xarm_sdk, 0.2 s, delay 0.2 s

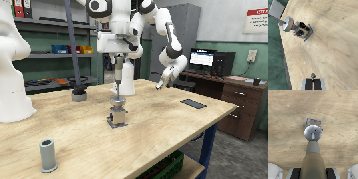R 429 16 311, -1 0 -100, 0 -100 0, 37. L 419 316 143, -1 -83 -55, -56 46 -69, 2. Camera 1004 -402 389, -71 64 -28, 66 75 5
right.set_servo_cartesian([429.3, 15.6, 311.0, -180.0, 0.4, 0.1])
right.set_gripper_position(395)
left.set_servo_cartesian([419.4, 315.9, 143.1, -128.8, -27.8, -159.8])
left.set_gripper_position(17)

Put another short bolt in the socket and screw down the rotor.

right.set_servo_cartesian([429.3, 15.0, 307.3, -180.1, 0.0, 0.0])
right.set_gripper_position(292)
left.set_servo_cartesian([392.6, 256.0, 152.8, -129.2, -51.8, -147.9])
left.set_gripper_position(1)
